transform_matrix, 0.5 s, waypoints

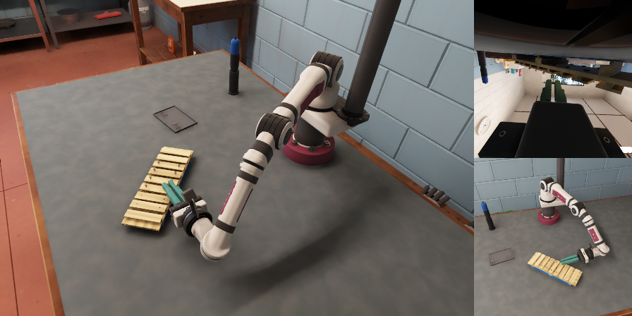R 484 -12 57, 4 -99 -13, 100 4 1, 6. Camera 667 580 685, -42 -63 -66, -85 53 4
matrix: 0.005 0.999 0.038 0.484 0.128 0.037 -0.991 -0.012 -0.992 0.010 -0.128 0.057; gripper: 0.006

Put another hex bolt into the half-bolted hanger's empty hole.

matrix: 0.006 0.999 0.039 0.484 0.128 0.038 -0.991 -0.011 -0.992 0.011 -0.128 0.054; gripper: 0.000
